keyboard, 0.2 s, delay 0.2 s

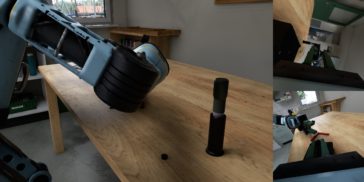R -19 188 916, -23 24 94, 97 5 22, 16. L -56 172 999, 75 0 -66, 0 -100 0, 30. Base. Camera 356, -1 31 95, 100 2 0

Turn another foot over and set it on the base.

R> d1 r4 w8 i3 x16 L> d1 x1
